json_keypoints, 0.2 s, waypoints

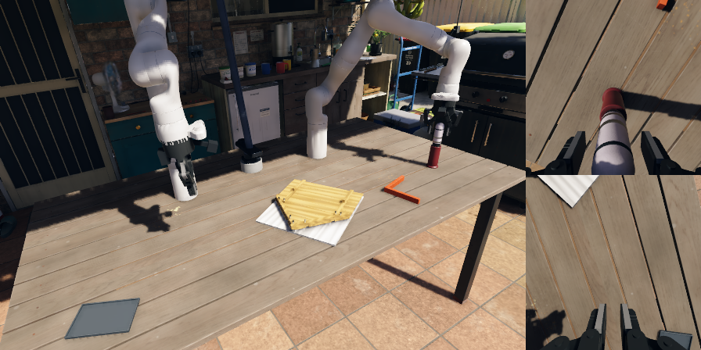R 443 -382 241, 0 9 -100, 96 -29 -3, 14. L 451 650 166, 0 0 -100, -87 -50 0, 56. Camera 1196 -536 641, -80 39 -46, 47 88 -7
{"right": {"points": [443.1, -392.9, 360.9, 426.4, -376.9, 241.9, 459.1, -387.0, 240.9]}, "left": {"points": [451.2, 649.7, 286.1, 417.7, 631.2, 166.1, 483.8, 669.0, 166.0]}}

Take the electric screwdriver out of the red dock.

{"right": {"points": [439.7, -396.8, 369.2, 423.4, -389.7, 249.3, 455.8, -400.7, 249.1]}, "left": {"points": [450.4, 649.5, 286.9, 417.6, 630.7, 166.9, 483.9, 668.2, 167.0]}}
